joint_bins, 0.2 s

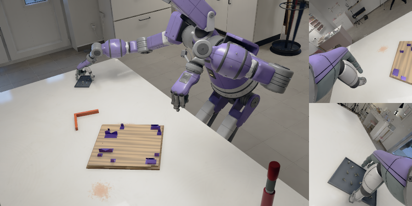R joints 57 59 -7 58 44 -56 18, 525 -648 26, 1 -1 -100, 79 -62 2, 60, tips 15 -4 125, 15 99 125, 6 43 74, -10 40 66. L joints 152 78 -92 120 78 -90 55, 471 331 319, 0 0 -100, -97 -25 0, 5, tips 15 -32 124, 15 -62 125, 7 -44 74, -10 -41 66. Torso joints 358. Base. Camera 1039 1140 983, -41 -73 -55, -85 52 -6

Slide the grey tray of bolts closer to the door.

136 127 126 119 131 126 119 189 128 126 128 128 130 128 128 128 128 128 128 128 128 128 128 128 128 128 128 14 128 128 128 128 128 128 128 128 128 128 128 128 128 128 128 128
